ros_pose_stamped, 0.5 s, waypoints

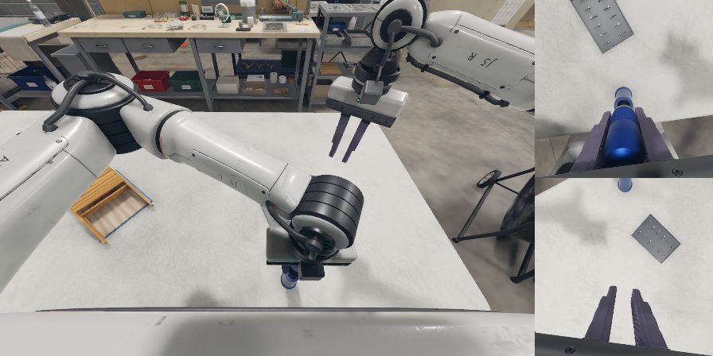R 474 -184 279, 0 0 -100, 56 83 0, 23. L 233 -63 171, 0 0 -100, -1 -100 0, 37. Base. Head 0 52. Camera 145 0 599, 62 0 -79, 0 -100 0
right_pose: {position: {x: 0.4740, y: -0.1843, z: 0.2792}, orientation: {x: 0.295, y: 0.956, z: 0.000, w: 0.001}}
right_gripper: {position: 0.0235}
left_pose: {position: {x: 0.2326, y: -0.0631, z: 0.1710}, orientation: {x: 1.000, y: -0.005, z: -0.001, w: 0.001}}
left_gripper: {position: 0.0368}
base: {forward: 0.0000, left: 0.0000, turn_left: 0.000}
head: {pan: 0.002, tilt: 0.907}

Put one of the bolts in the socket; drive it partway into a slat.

right_pose: {position: {x: 0.4734, y: -0.1851, z: 0.2797}, orientation: {x: 0.292, y: 0.956, z: 0.000, w: 0.001}}
left_pose: {position: {x: 0.2426, y: -0.0231, z: 0.2610}, orientation: {x: 1.000, y: -0.010, z: 0.001, w: 0.003}}
left_gripper: {position: 0.0001}
base: {forward: -0.0001, left: 0.0000, turn_left: 0.000}
head: {pan: 0.003, tilt: 0.909}
